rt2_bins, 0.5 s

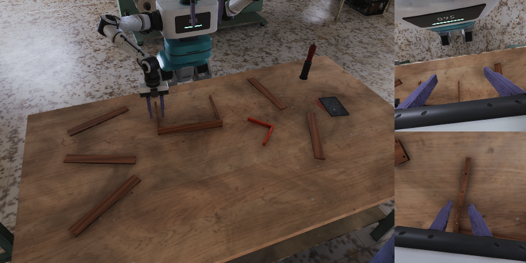R 550 -326 791, 14 -2 -99, 14 99 0, 45. L 304 17 1099, 0 0 -100, 0 100 0, 128. Base. Camera 1580 -489 1693, -67 24 -70, 34 94 0

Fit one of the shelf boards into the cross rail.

0 128 128 186 128 128 128 165 128 128 128 128 128 128 0 128 128 128
